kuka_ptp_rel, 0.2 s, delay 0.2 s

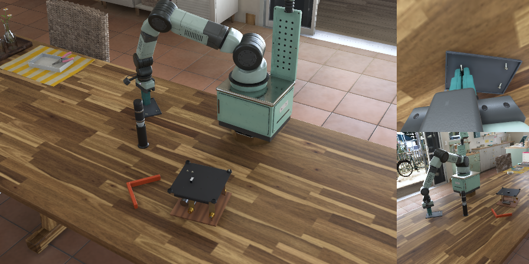R joints 70 65 -21 91 43 32 82, 52 -550 15, 3 -1 -100, 34 94 0, 6. Camera 1577 808 1263, -67 -47 -58, -55 83 -4

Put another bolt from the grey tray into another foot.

PTP_REL {A1 -1.61, A2 -2.59, A3 -1.01, A4 1.06, A5 -1.35, A6 1.70, A7 0.01}
GRIP(0.3)
